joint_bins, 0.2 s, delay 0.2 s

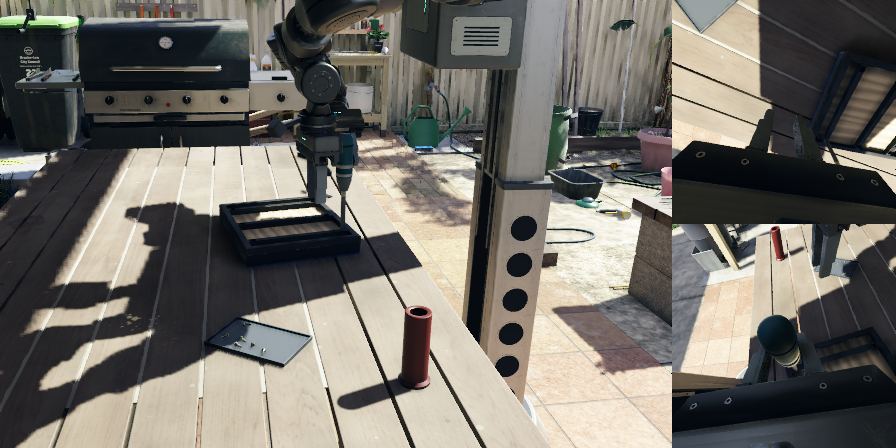R joints 62 17 -102 119 -29 -25 -114, 296 107 203, -11 76 -64, 99 14 0, 36. L joints 85 44 -113 129 -71 -19 7, 368 281 181, 0 0 -100, 25 -97 0, 28. Torso joints 857. Base. Camera 453 1439 543, -10 -93 -34, -99 10 2

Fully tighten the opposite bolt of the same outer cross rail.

127 128 128 127 129 128 126 1 128 128 128 128 128 128 128 66 128 128 128 128
